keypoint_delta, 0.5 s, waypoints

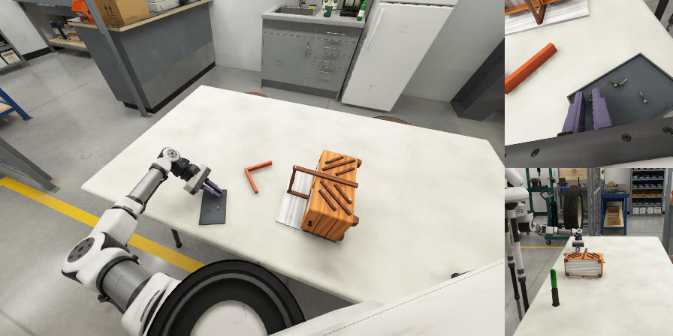R -135 635 419, 75 61 -26, -32 0 -95, 12. Base. Head -16 49. Camera 657, 0 76 65, 100 0 0

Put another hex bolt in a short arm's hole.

R501505498498500496502500505 B500500500 E500500
